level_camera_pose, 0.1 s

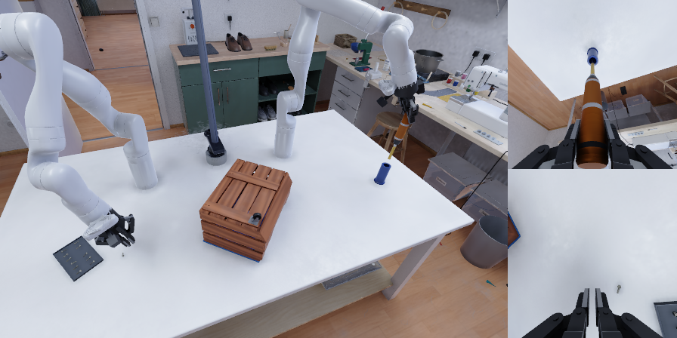R -390 735 508, 27 96 10, -77 28 -57, 8. L 592 469 888, 47 88 -1, 2 0 100, 31. Camera 807, 2 64 77, 100 -3 0
R402684377527596510423528443008 L648617472547588499502500600031

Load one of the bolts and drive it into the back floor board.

R398687377510599503414511451009 L648617472547588499502500600001
